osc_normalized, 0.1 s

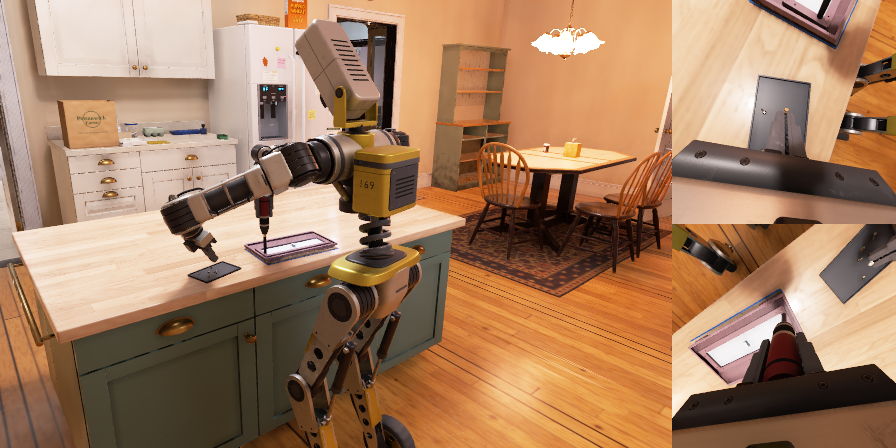R 438 -15 170, 0 0 -100, 50 87 0, 35. L 469 185 56, 0 -54 -84, -100 0 -1, 2. Base. Camera -730 1027 620, 60 -74 -30, -77 -63 2

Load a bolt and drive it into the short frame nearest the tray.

[0.000, 0.000, 0.000, 0.000, 0.000, 0.000, 1.00, 0.000, 0.000, 0.000, 0.000, 0.000, 0.000, 0.99, 0.000, 0.000, 0.000]
